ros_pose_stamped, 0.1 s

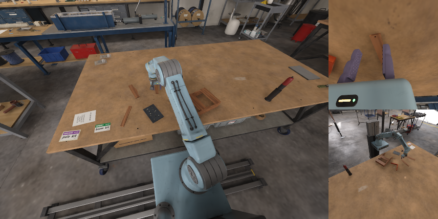R 705 115 60, 0 0 -100, 7 100 0, 44. Base. Camera 13 170 675, 60 -12 -79, -20 -98 0
pose: {position: {x: 0.7048, y: 0.1147, z: 0.0598}, orientation: {x: -0.033, y: -0.999, z: 0.001, w: 0.000}}
gripper: {position: 0.0443}
base: {forward: 0.0000, left: 0.0000, turn_left: 0.000}

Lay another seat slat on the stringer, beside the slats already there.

pose: {position: {x: 0.7228, y: 0.1131, z: 0.0448}, orientation: {x: -0.032, y: -1.000, z: 0.001, w: 0.001}}
gripper: {position: 0.0382}
